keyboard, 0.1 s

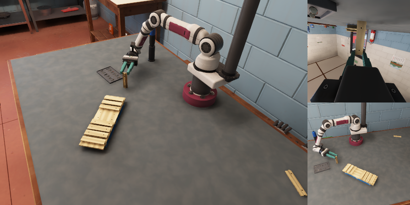R -123 591 909, -15 0 -99, 99 0 -15, 22. Camera 685, 3 66 75, 100 -4 0

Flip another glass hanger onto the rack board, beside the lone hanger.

> r2 x6
